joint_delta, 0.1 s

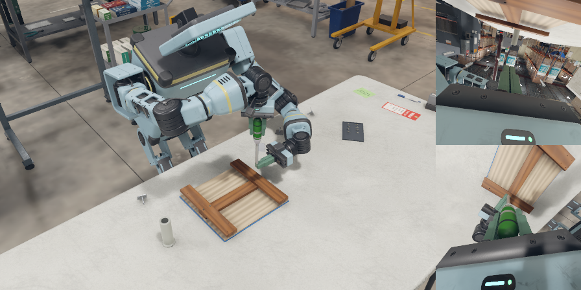R joints 125 7 -80 85 -83 101 -54, 479 24 293, 0 0 -100, -73 -68 0, 31. L joints 62 32 -47 88 128 -60 97, 482 33 133, -12 -99 -9, 99 -12 0, 1. Torso joints 411. Base. Camera 1340 -779 1122, -65 47 -60, 61 79 -4

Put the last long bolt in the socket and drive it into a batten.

R500500500499501500499469 L499500501500501499498499
